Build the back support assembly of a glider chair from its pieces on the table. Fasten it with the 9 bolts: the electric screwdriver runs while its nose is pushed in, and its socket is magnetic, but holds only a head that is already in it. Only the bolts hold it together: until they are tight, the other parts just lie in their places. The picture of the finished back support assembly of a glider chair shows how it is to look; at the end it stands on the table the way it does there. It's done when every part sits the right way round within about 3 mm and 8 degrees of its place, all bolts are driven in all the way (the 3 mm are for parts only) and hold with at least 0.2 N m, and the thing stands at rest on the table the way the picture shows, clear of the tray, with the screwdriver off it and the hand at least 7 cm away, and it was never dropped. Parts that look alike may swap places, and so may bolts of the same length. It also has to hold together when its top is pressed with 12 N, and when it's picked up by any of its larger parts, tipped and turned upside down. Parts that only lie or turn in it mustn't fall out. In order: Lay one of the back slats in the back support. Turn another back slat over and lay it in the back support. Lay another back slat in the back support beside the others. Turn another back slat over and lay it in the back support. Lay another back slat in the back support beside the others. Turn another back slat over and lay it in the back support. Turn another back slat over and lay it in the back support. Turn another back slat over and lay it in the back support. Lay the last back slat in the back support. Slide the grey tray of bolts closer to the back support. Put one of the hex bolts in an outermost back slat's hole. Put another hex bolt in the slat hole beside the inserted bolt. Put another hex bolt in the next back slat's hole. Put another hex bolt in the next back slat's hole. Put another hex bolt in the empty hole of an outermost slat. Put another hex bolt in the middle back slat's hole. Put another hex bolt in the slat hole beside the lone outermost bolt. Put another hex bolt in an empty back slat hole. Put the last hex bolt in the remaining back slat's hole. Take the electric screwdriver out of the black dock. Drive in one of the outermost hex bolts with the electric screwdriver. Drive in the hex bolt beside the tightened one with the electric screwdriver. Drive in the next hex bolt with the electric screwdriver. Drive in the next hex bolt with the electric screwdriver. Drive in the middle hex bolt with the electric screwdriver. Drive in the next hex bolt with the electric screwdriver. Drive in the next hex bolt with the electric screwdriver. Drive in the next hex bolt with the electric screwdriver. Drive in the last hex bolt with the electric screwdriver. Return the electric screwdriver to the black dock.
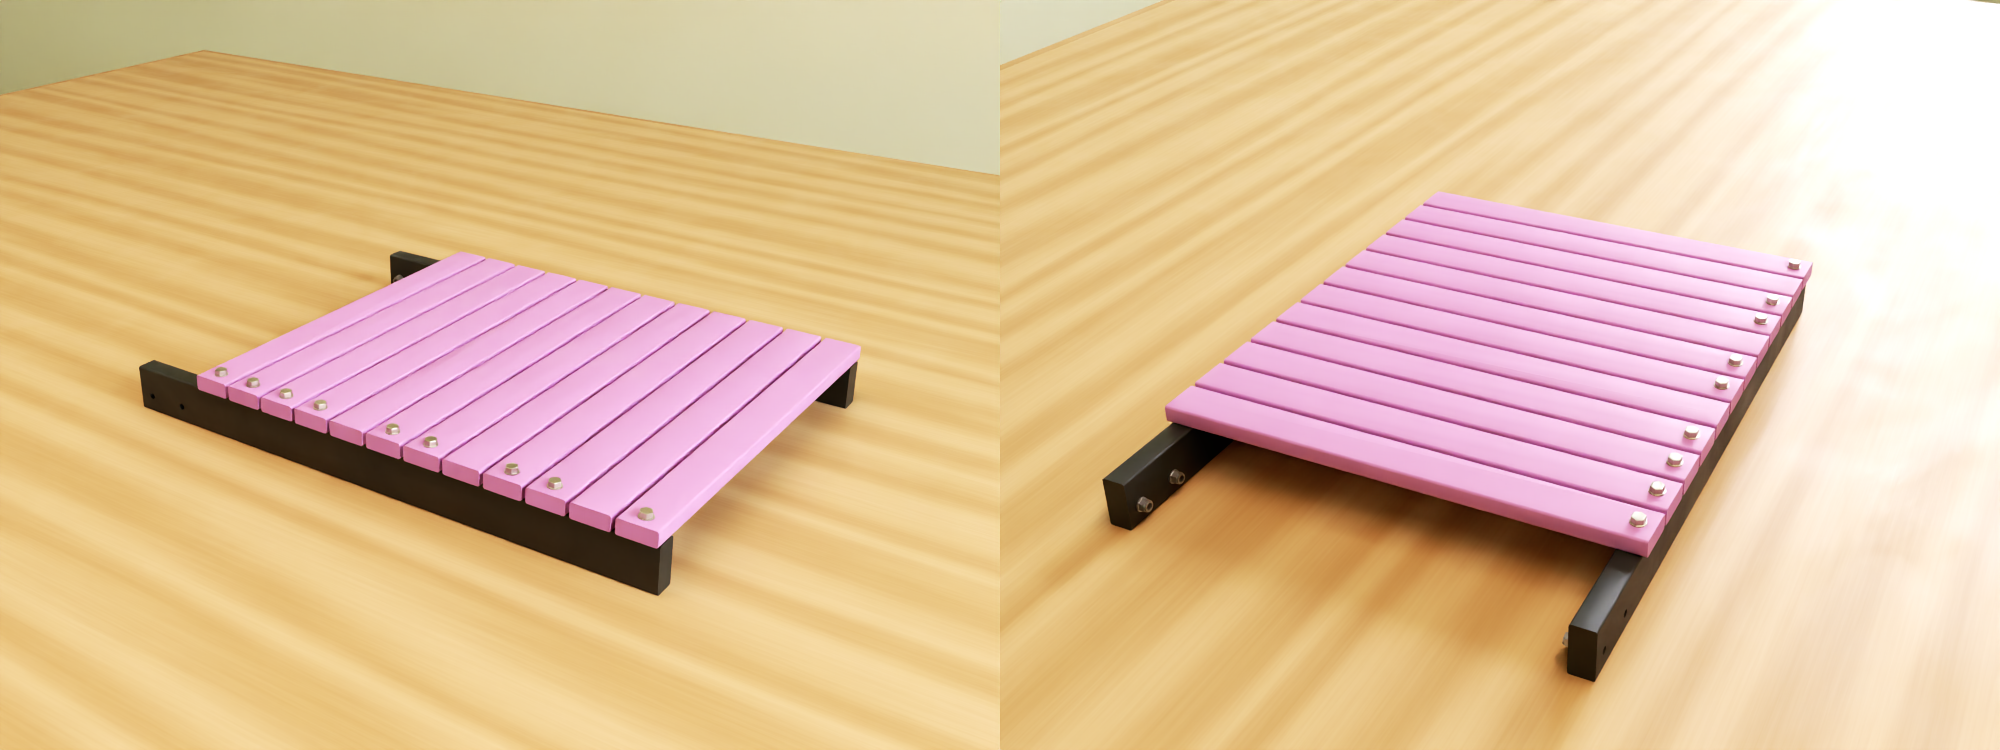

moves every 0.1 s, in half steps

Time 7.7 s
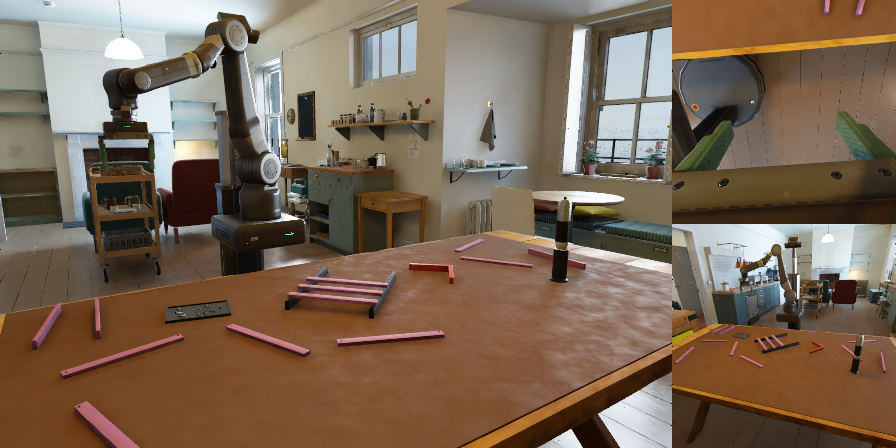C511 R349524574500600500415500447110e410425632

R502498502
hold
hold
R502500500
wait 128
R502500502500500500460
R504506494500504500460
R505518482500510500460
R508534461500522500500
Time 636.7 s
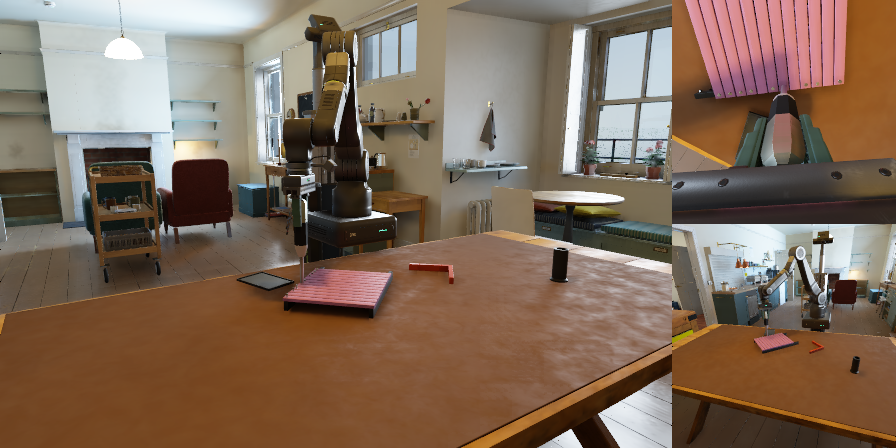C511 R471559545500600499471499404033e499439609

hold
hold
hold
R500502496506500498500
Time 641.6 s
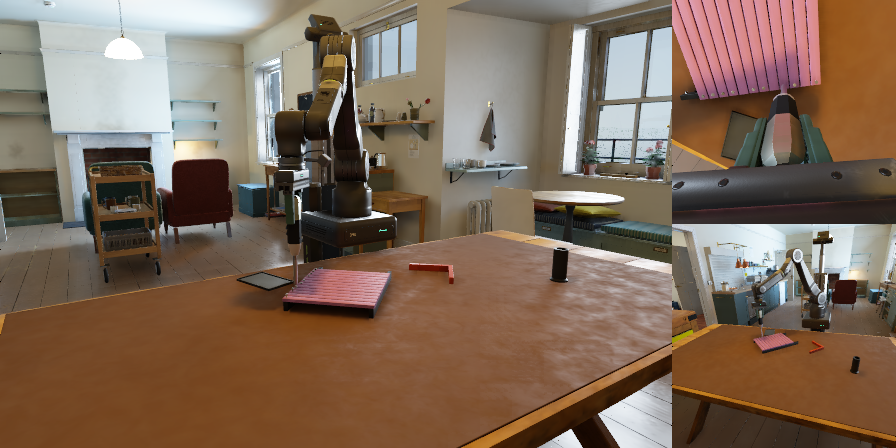C511 R468556534500600500471500404033e497443604

hold
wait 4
R500500502
R498502502
hold
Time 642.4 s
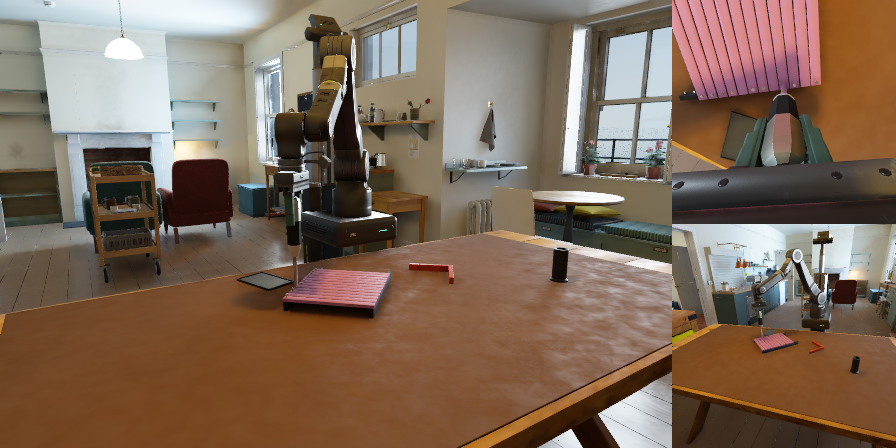C511 R468556534500600500471500404033e497444603

R500496502
R502496502
hold
R502496504
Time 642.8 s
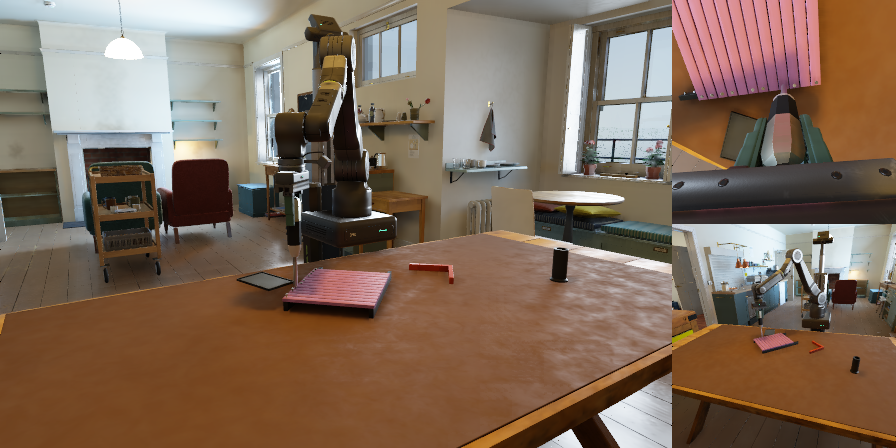C511 R468556533500600500471500404033e497444603

hold
hold
hold
hold
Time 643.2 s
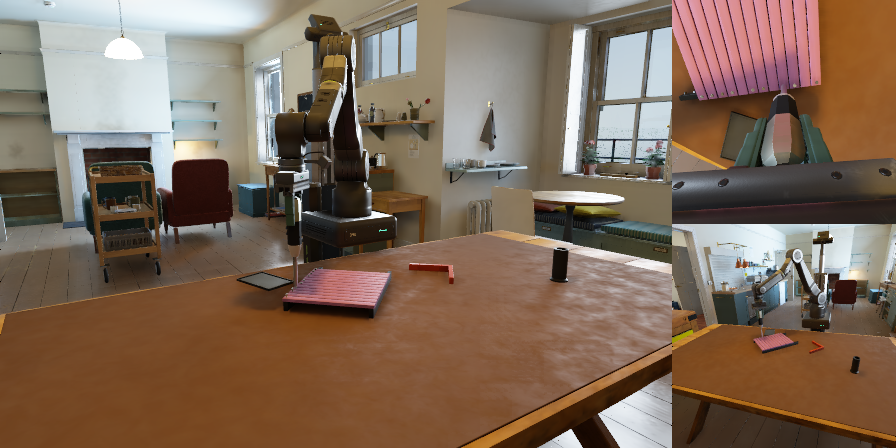C511 R468556534500600500471499404033e497444603

hold
hold
hold
hold
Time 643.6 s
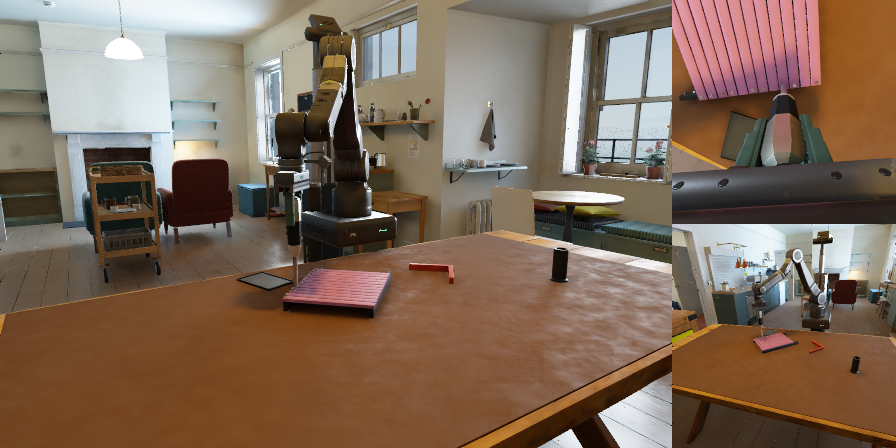C511 R468556534500600500471499404033e497444603

hold
R500498502
R500500502
R500502502
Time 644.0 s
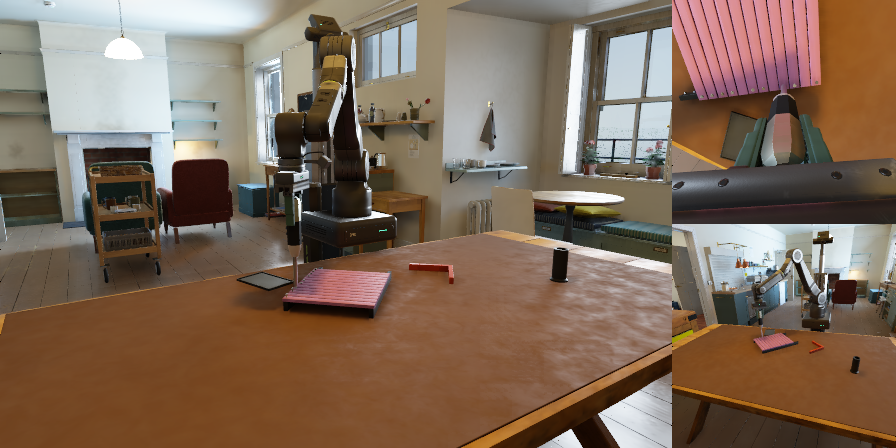C511 R468556534500600500471500404033e497444603

R500504502
hold
hold
R502502504
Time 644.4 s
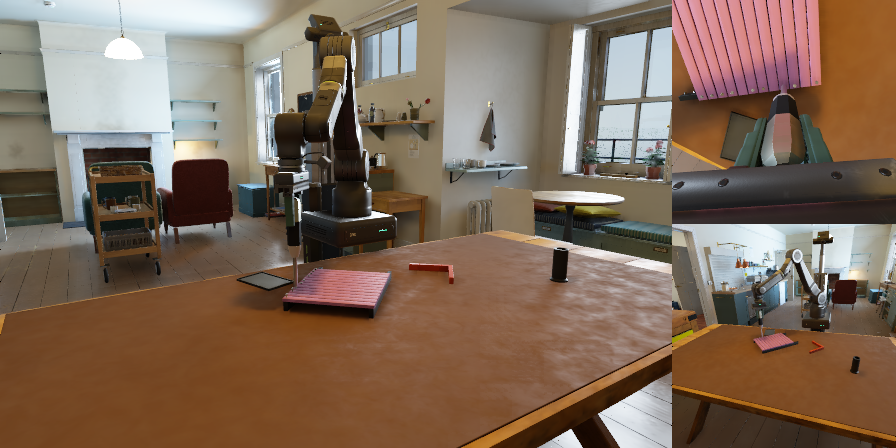C511 R468557534500600500471500404033e497444603

R502504504
hold
hold
hold
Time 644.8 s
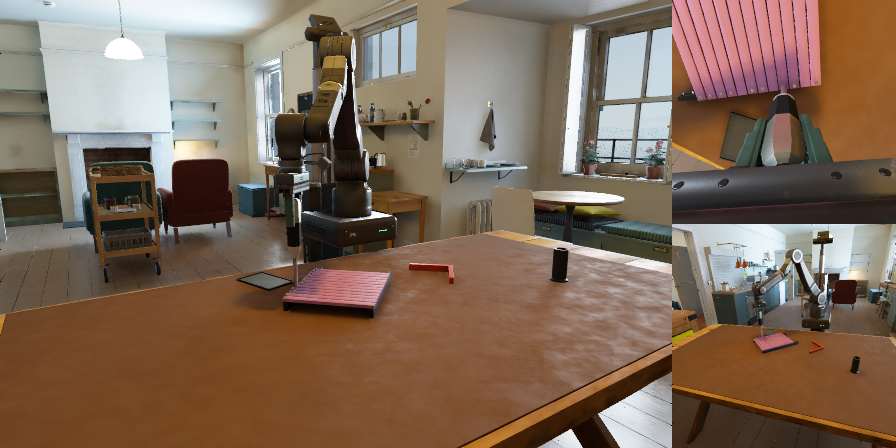C511 R468557534500600499471499404033e497444603

hold
R502502502
hold
hold
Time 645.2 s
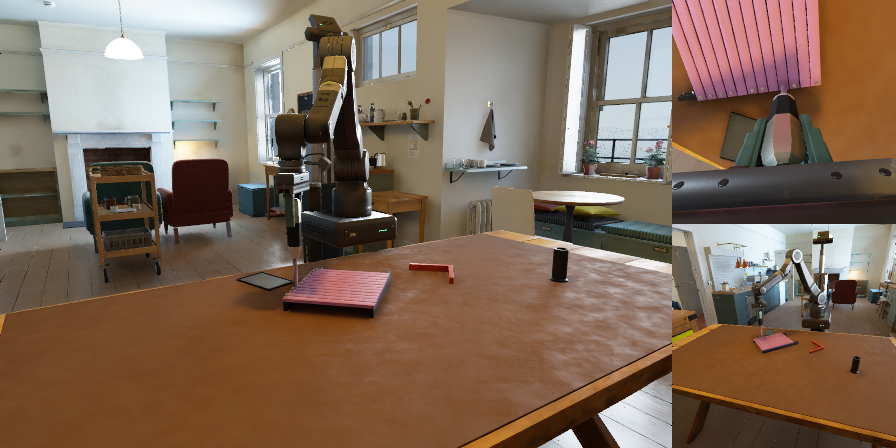C511 R468557533499600500471500404033e497444603

R500504504
hold
hold
hold
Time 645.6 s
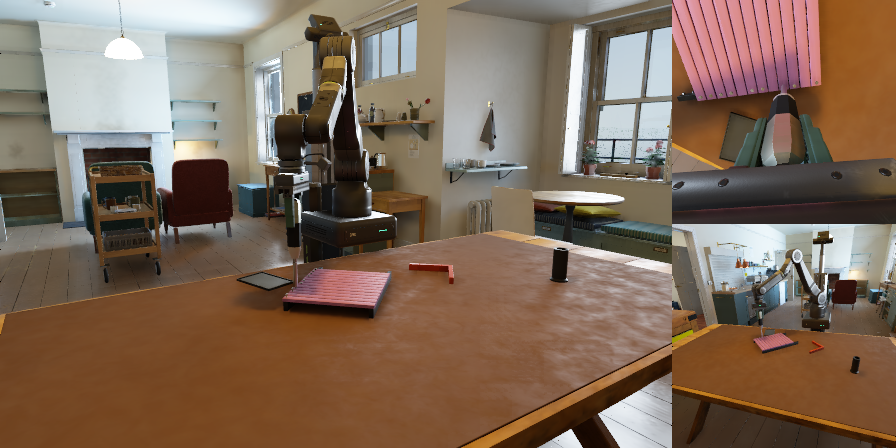C511 R468557534500600499471499404033e497444603

hold
hold
hold
hold
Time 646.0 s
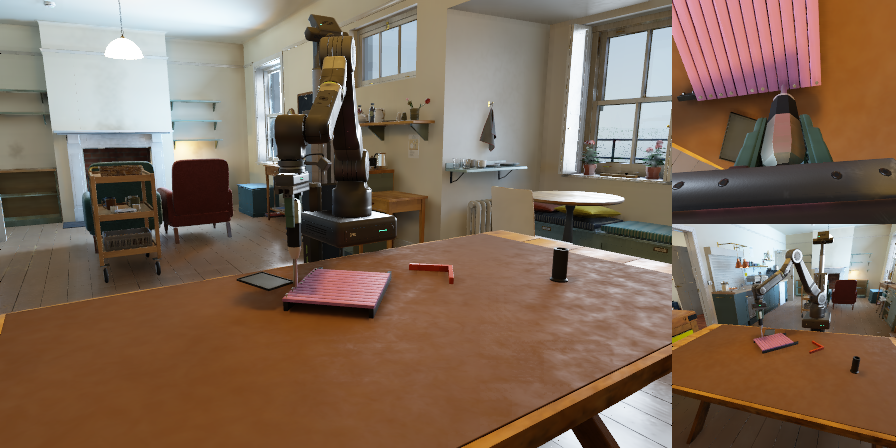C511 R468558534500600499471499404033e497444603

R502504504
hold
hold
hold
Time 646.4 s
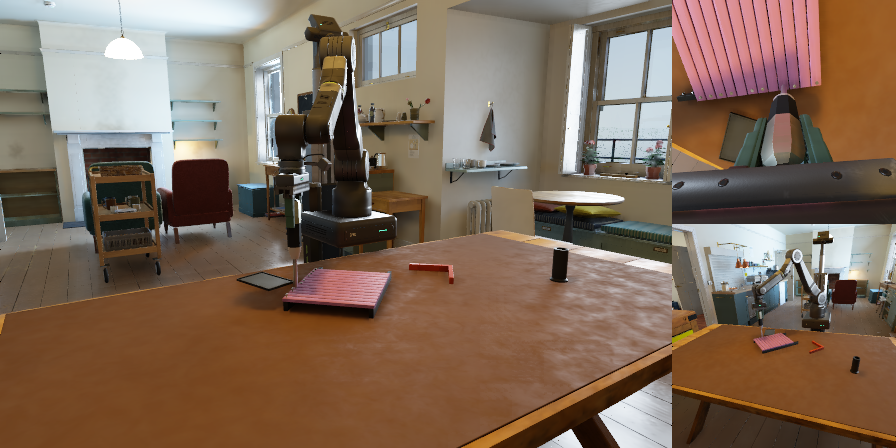C511 R468558534500600499471499404033e497444603

hold
hold
hold
hold
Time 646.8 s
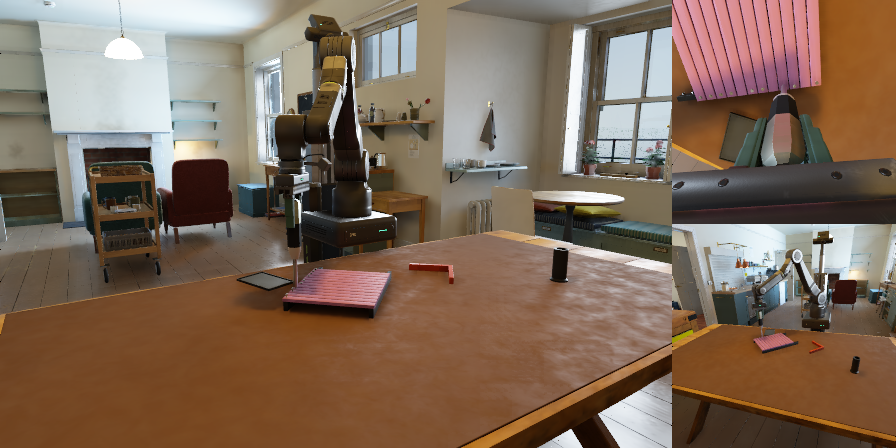C511 R468558534500600499471499404033e497444603

hold
hold
hold
R502504502
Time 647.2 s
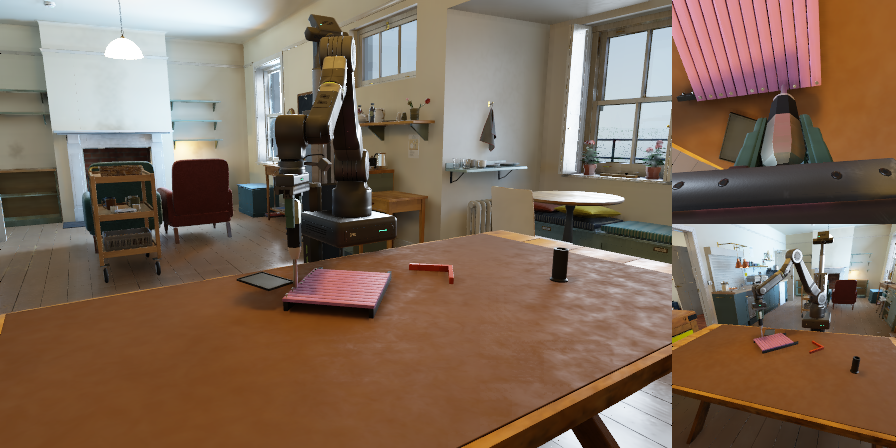C511 R468558534500600499471499404033e497444603

R502506504
R502506504
hold
R502506502
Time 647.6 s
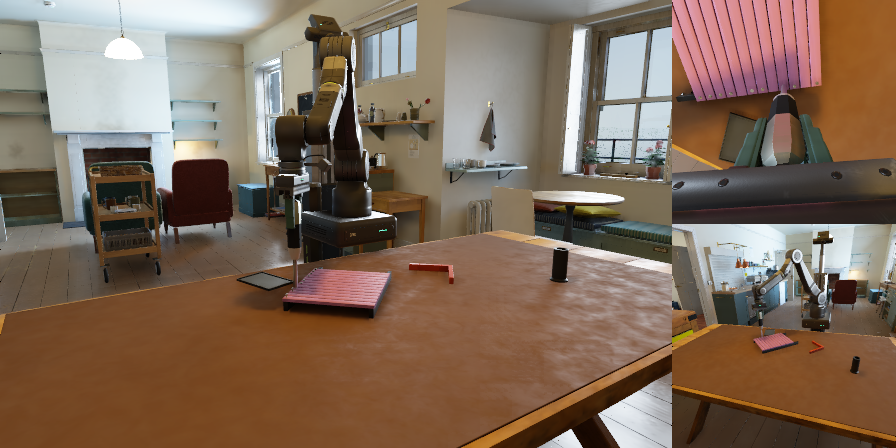C511 R468558534499600499471499404033e497444603

hold
R502506504
R502506504
hold
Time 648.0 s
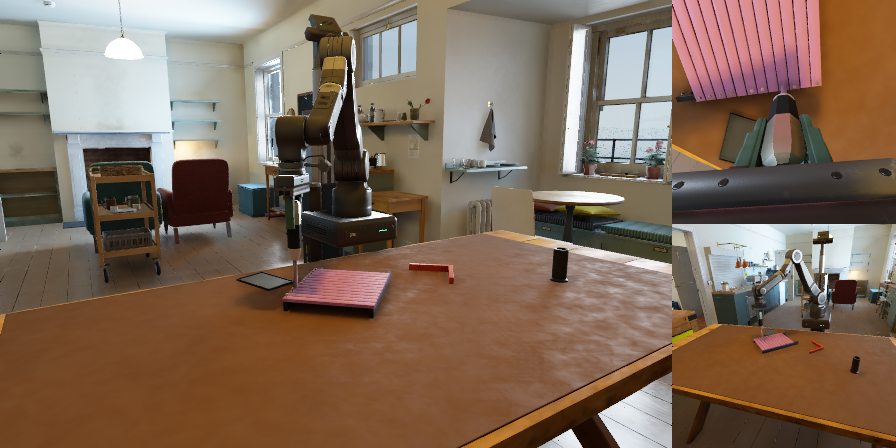C511 R468559534499600499471499404033e497444602

hold
R502506504
R502508504
hold
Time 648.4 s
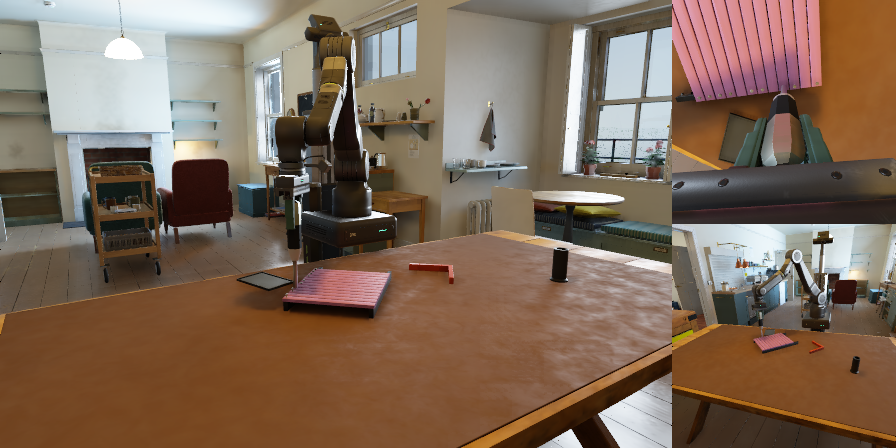C511 R468559534499600499471499404033e497445602

hold
hold
hold
R502508504
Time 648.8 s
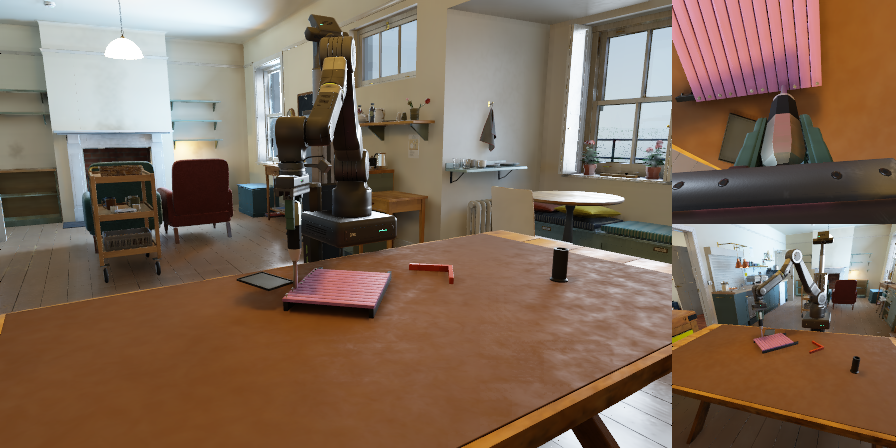C511 R468559534499600499471499404033e497445602

hold
hold
R502508502
hold
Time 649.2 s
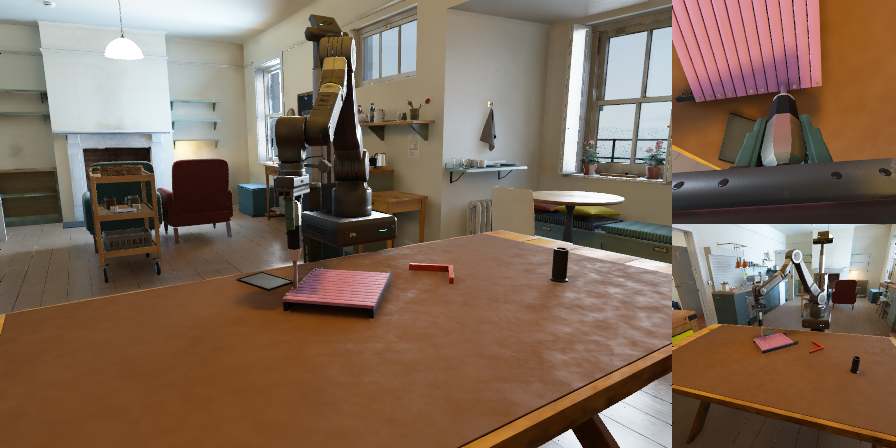C511 R468559533499600499471499404033e497445602

hold
R502508504
hold
hold
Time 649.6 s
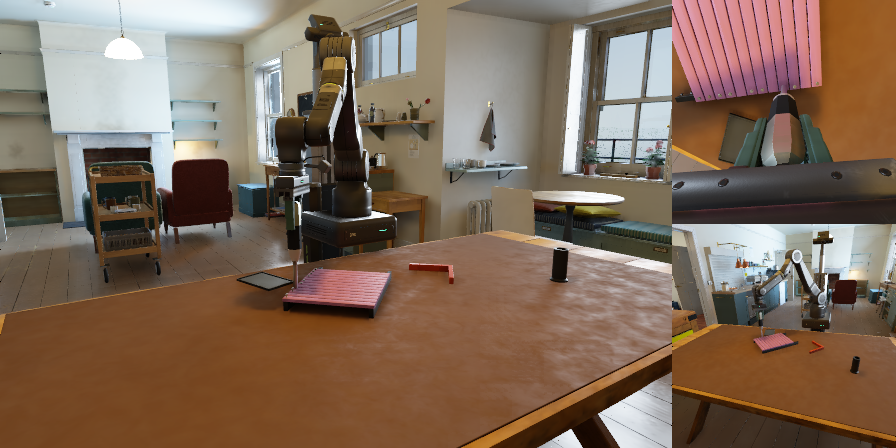C511 R468559534499600499471499404033e497445602

hold
hold
hold
hold
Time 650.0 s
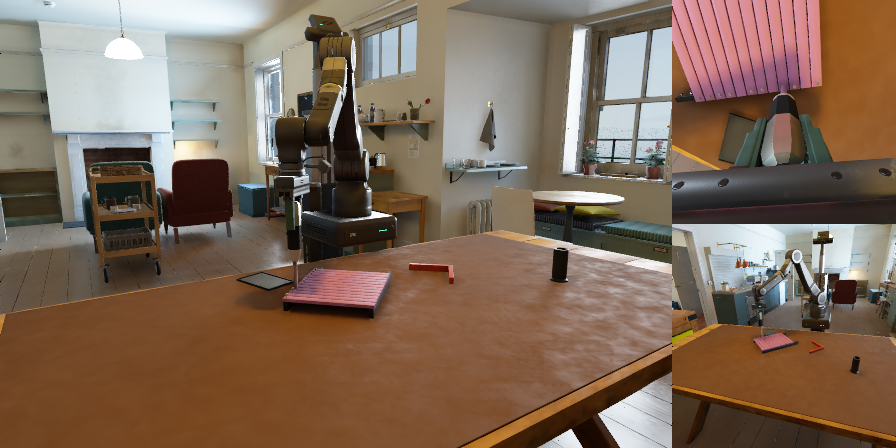C511 R468559534499600499471499404033e497445602

R502508504
hold
hold
hold
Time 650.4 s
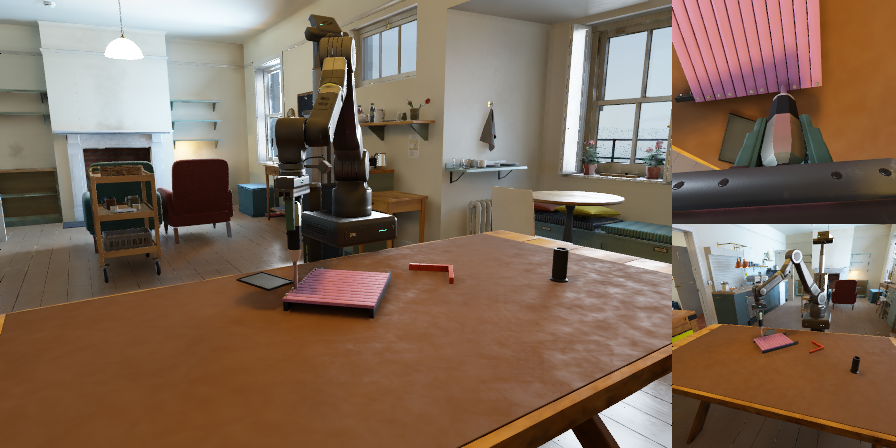C511 R468559534499600499471499404033e497445602

hold
R502508502
hold
hold
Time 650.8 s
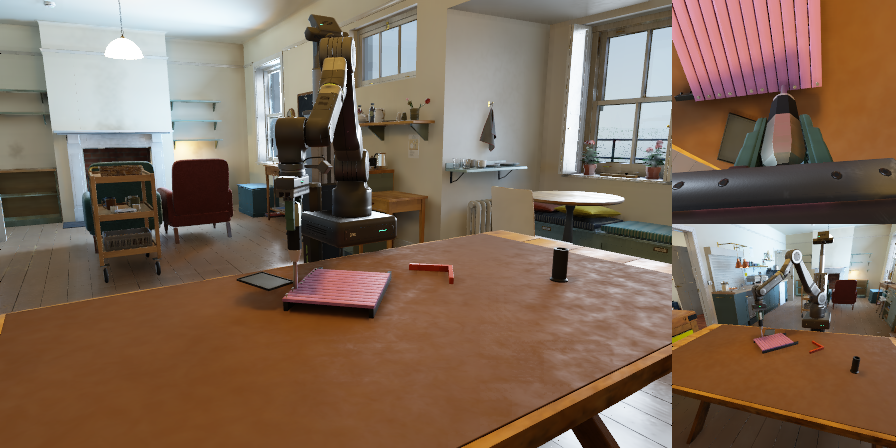C511 R468559533499600500472500404033e497445602

R502508504
hold
hold
hold
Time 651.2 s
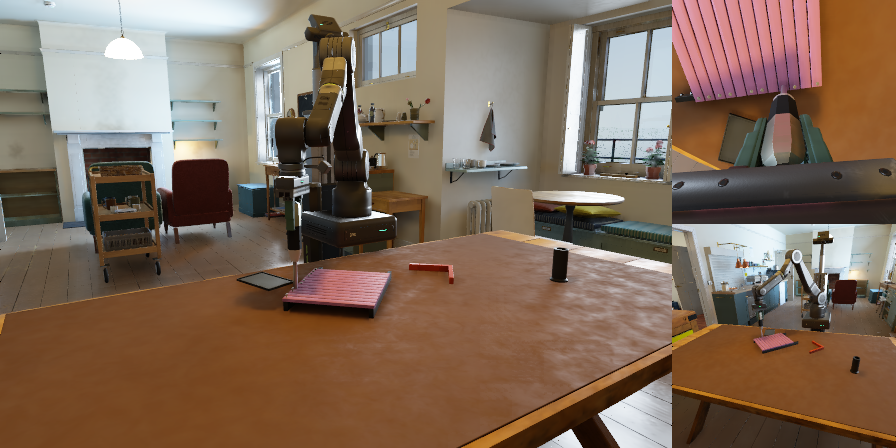C511 R468559533500600499471499404033e497445602

hold
hold
hold
hold
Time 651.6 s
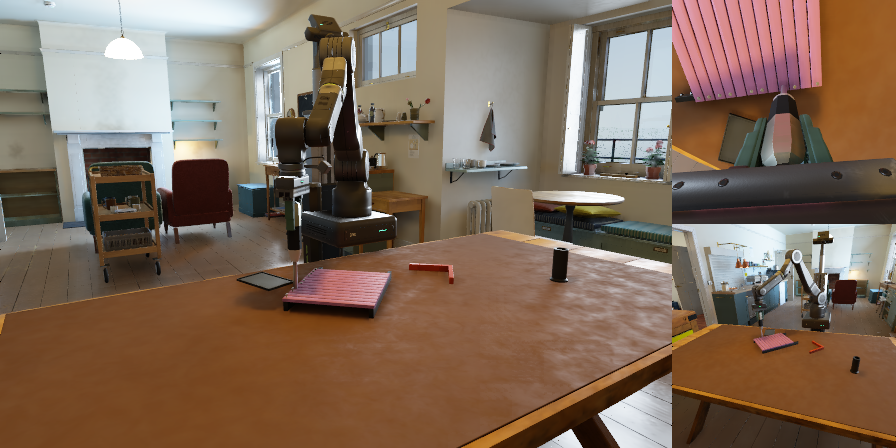C511 R468559533500600499471499404033e497445602

hold
hold
hold
hold
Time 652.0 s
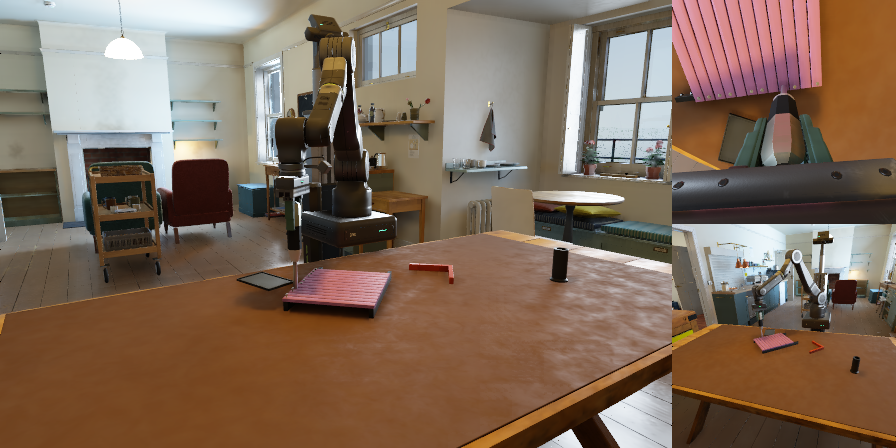C511 R468559533499600499471499404033e497445602

hold
hold
hold
hold
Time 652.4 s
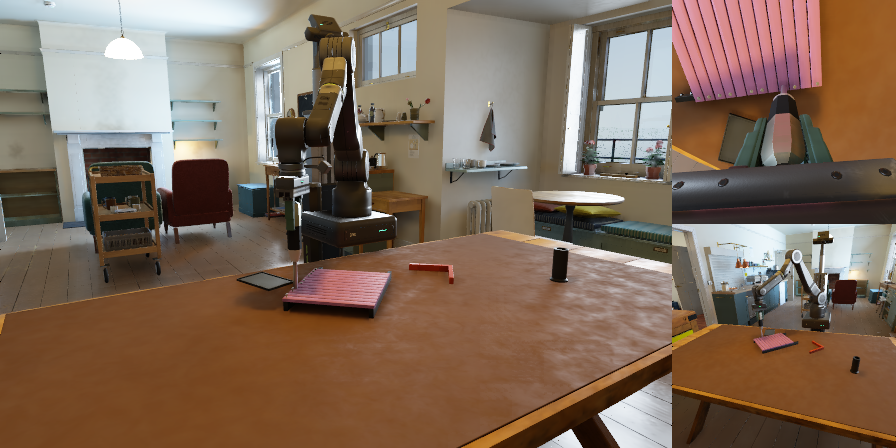C511 R468559533499600499471499404033e497445602

hold
hold
hold
hold
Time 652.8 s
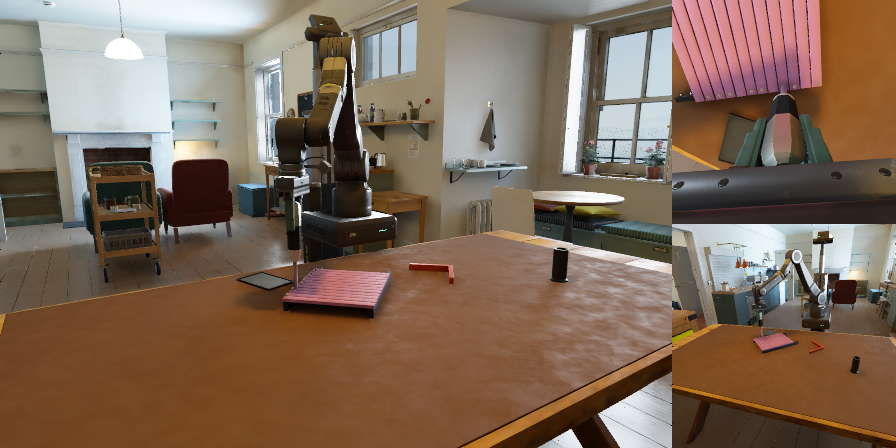C511 R468559533499600499471499404033e497445602

hold
hold
hold
hold
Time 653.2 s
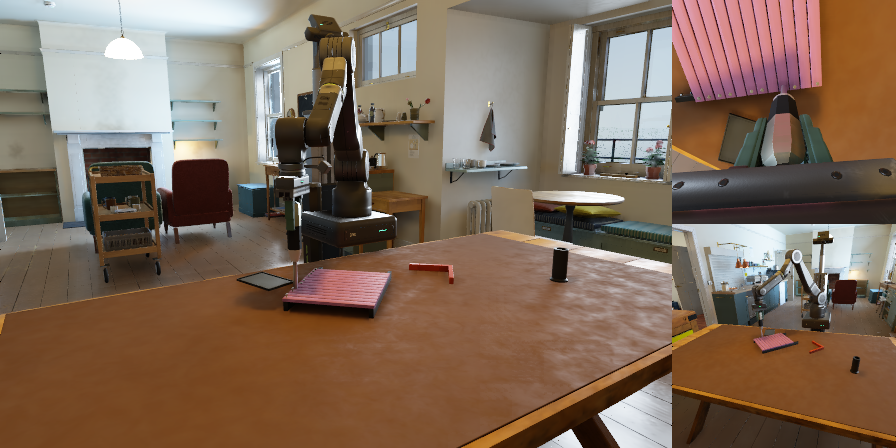C511 R468559533500600499471499404033e497445602

hold
hold
hold
hold
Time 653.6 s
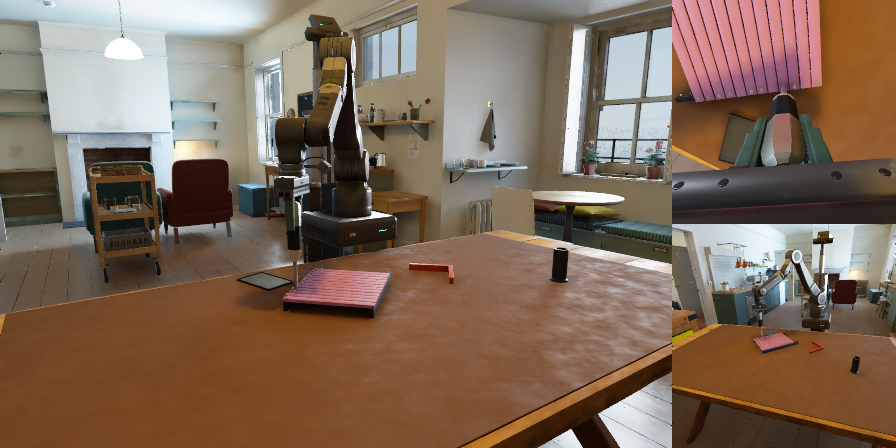C511 R468559533500600499471499404033e497445602

hold
hold
hold
hold
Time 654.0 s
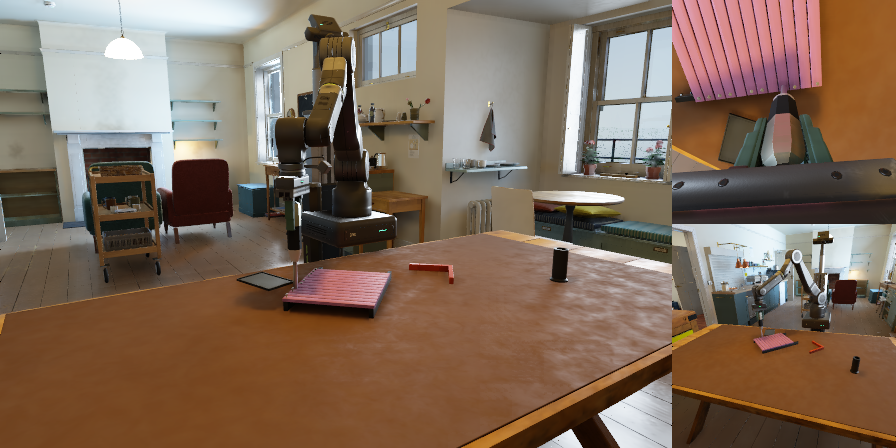C511 R468559533500600499471499404033e497445602

hold
hold
hold
hold
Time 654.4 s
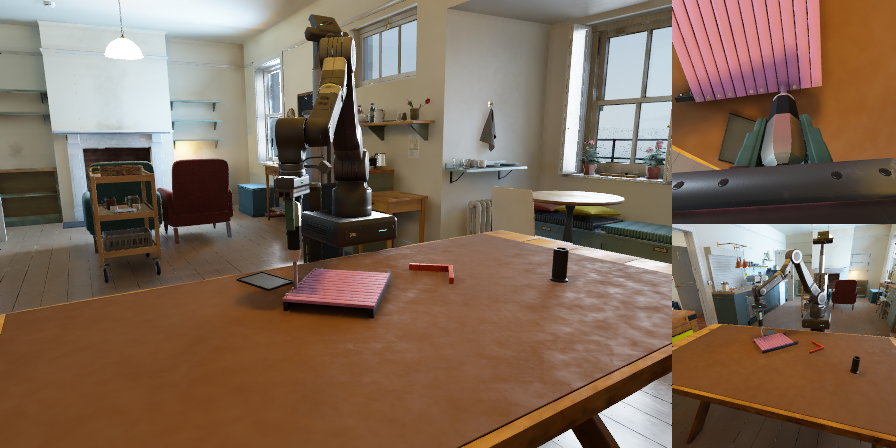C511 R468559533499600499471499404033e497445602

hold
hold
hold
hold
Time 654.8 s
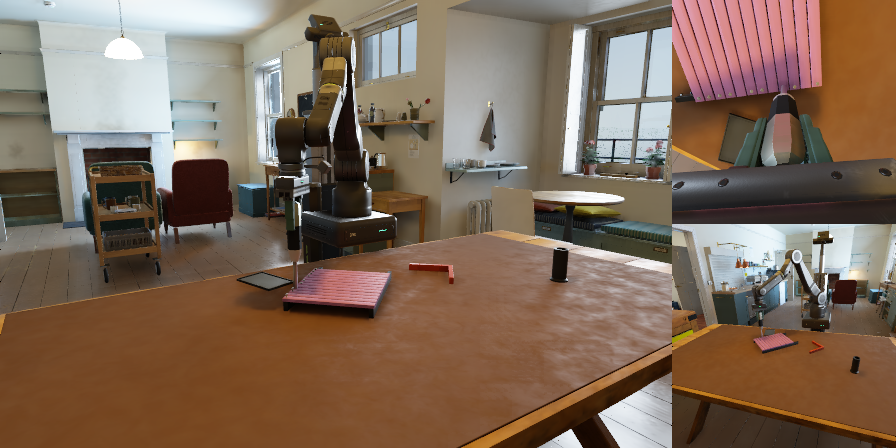C511 R468559533499600499471499404033e497445602

hold
hold
hold
hold
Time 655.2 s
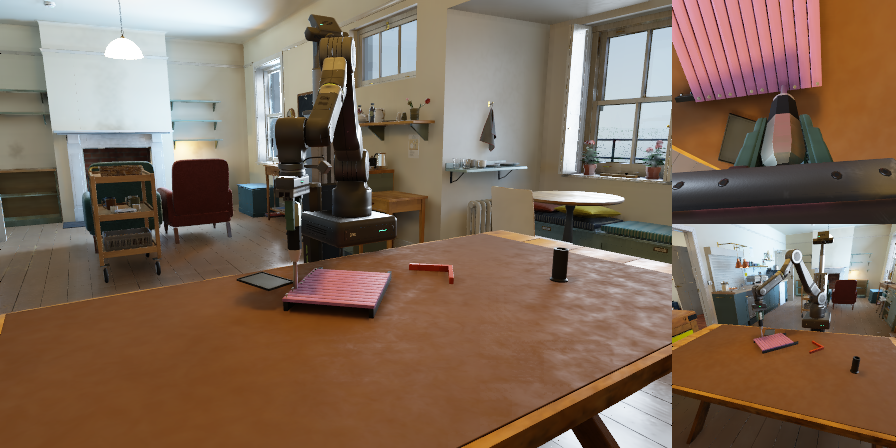C511 R468559533499600499471499404033e497445602

hold
hold
hold
hold
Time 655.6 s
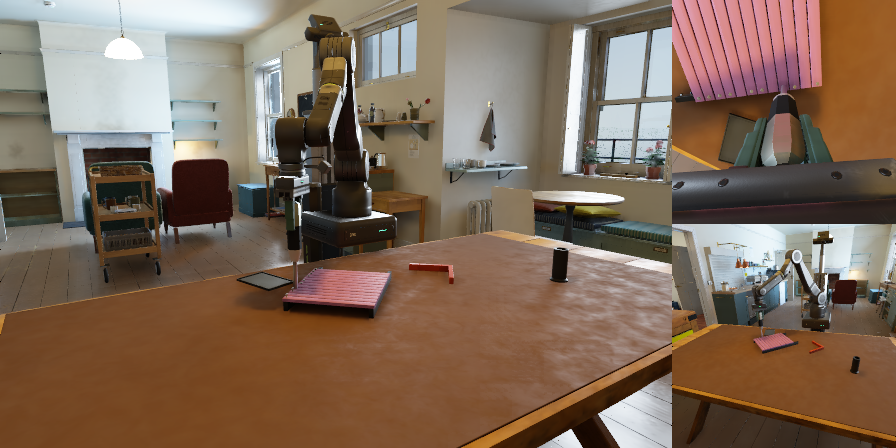C511 R468559533499600499471499404033e497445602

hold
hold
R498502494508500498500
R493496480516500495500
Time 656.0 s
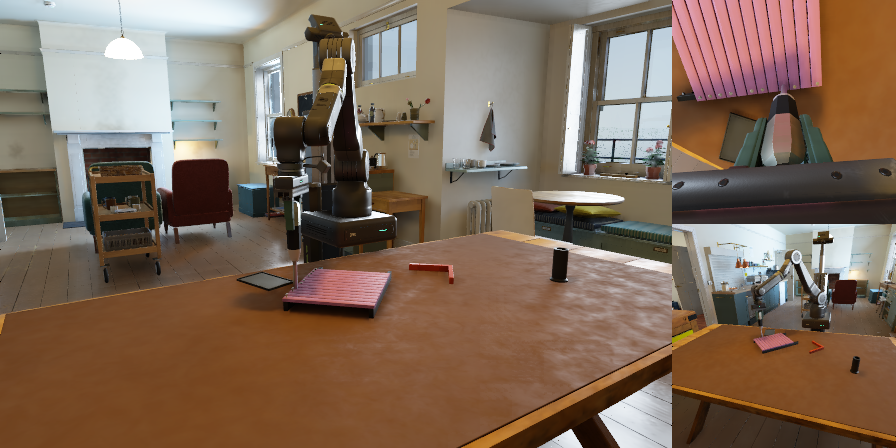C511 R467559532501600503471503404033e497446601

R490498467526500494500
R490504461530500494500
R490508461530500494500
R490508463528500492500
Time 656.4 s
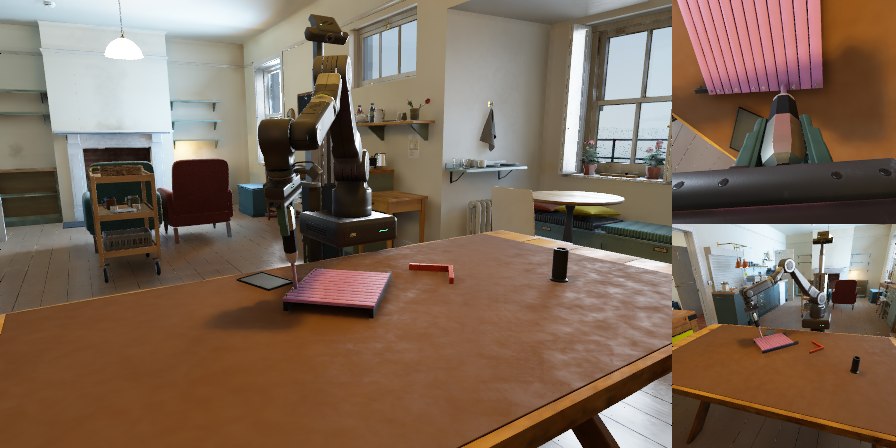C511 R465560523506596526472526408033e493460587

R492504472522500495500
R495496482512500497500
R500484496
R502474508496500502500
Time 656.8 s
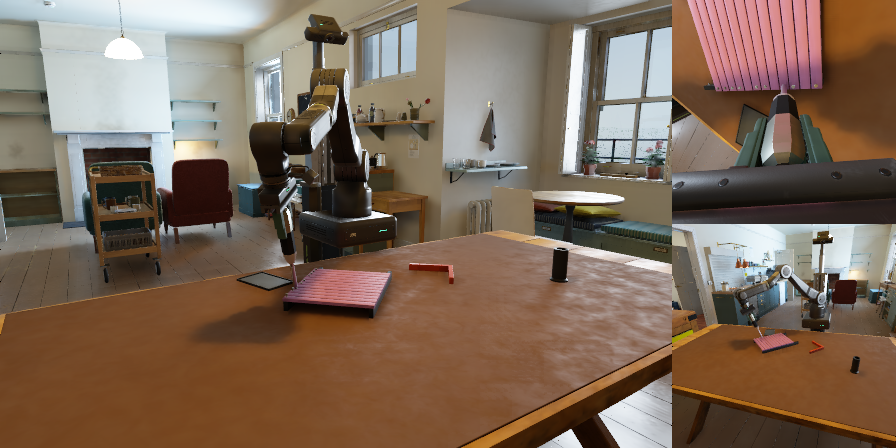C511 R464559520508594533473534410033e492469580

R505472514488500503500
R509476515482500503500
R513478515478500505500
R517482517476500507500
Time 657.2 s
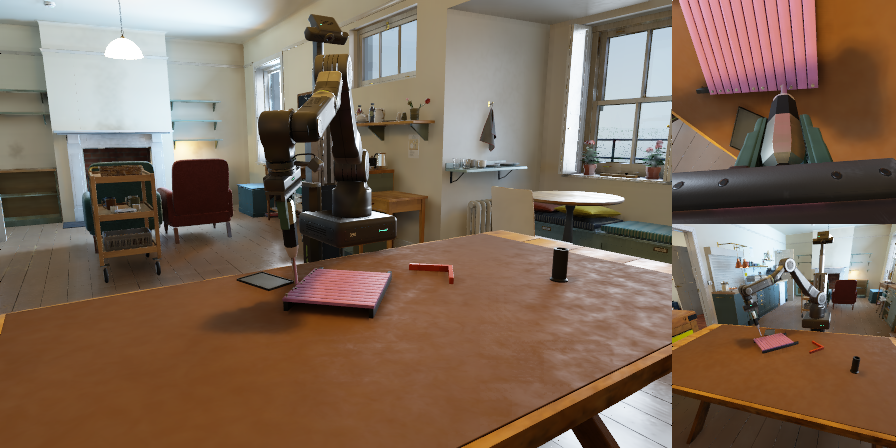C511 R466555522506597522472523407033e494459588

R517486521474500508500
R518490525472500508500
R513494521478500505500
R509498515486500503500
